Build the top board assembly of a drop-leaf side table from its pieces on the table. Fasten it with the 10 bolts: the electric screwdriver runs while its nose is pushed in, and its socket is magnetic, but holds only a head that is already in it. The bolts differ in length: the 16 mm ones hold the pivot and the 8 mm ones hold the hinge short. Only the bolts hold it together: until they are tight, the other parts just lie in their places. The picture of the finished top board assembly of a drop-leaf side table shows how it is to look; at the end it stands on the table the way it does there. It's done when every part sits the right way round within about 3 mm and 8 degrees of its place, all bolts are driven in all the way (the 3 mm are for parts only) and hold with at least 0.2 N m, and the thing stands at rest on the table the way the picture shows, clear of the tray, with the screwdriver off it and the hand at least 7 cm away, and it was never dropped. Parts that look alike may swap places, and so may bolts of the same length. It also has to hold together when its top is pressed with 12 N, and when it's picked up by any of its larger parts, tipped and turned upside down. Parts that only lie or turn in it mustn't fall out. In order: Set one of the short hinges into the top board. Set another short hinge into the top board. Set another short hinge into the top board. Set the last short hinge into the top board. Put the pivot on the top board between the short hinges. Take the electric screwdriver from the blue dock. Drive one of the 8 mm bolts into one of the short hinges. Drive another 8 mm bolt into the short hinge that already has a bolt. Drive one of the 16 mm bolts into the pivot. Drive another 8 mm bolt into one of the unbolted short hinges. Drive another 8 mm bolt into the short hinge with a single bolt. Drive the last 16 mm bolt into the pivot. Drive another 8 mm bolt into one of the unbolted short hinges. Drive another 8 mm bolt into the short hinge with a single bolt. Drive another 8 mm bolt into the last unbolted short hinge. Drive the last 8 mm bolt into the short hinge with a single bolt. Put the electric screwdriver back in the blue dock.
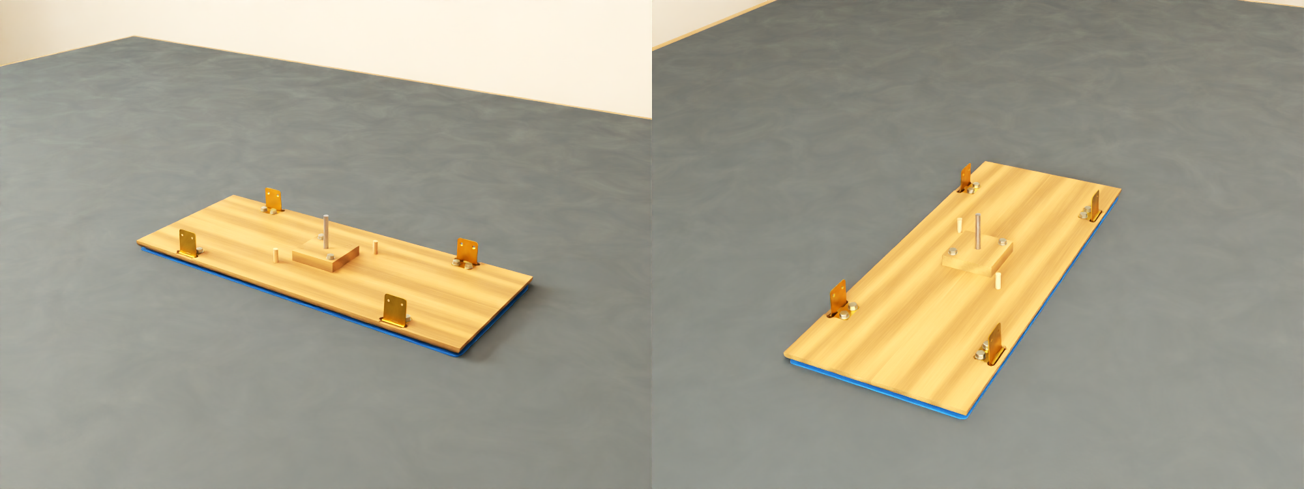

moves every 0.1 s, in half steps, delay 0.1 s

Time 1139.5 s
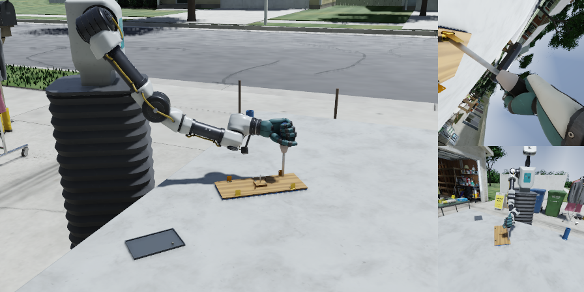C521 R565632606557507418582503557000t535564602i520538567m505535568r491532563l477534557e444602619

Rl500509494
hold
hold
hold
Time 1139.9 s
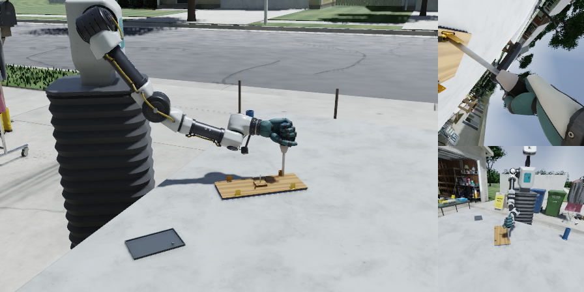C521 R565632606557507418582503557000t535564602i520538567m505535568r491532563l477534557e444602619

R496502504
R496504504
R496504504
R496504504m501509493
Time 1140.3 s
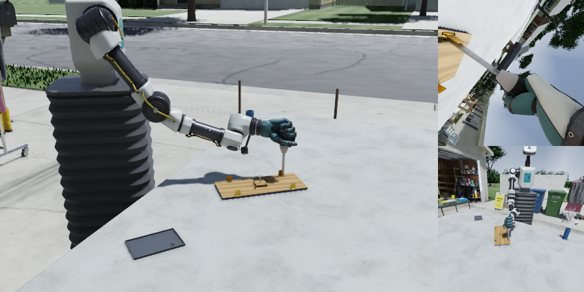C521 R565632606557507418582503557000t535564602i520538567m505535568r491532563l477534557e444602619

R496506504
hold
hold
Rl501509495
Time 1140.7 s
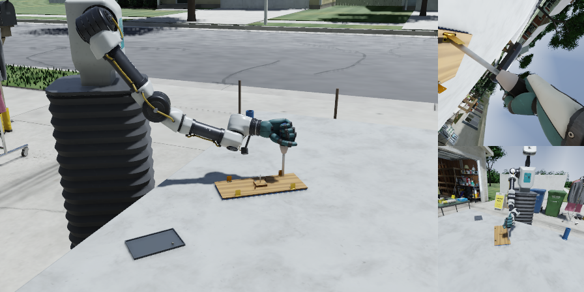C521 R565633607557507418582504557000t535564602i520538567m506535568r491532563l477534556e444602619

hold
Rm500510493
R496506502
hold
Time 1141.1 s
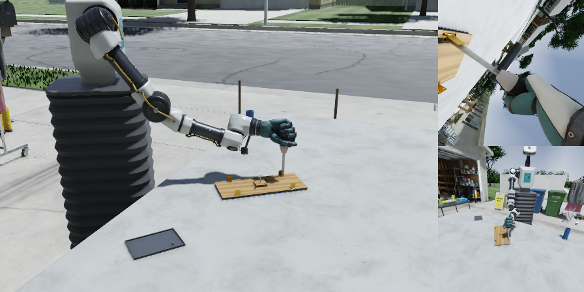C521 R565633607557507418582504558000t535564602i520538567m506536568r491533563l477534557e444602619

R494504502500502500500i502509491m499509493
hold
hold
R496506504i501509491
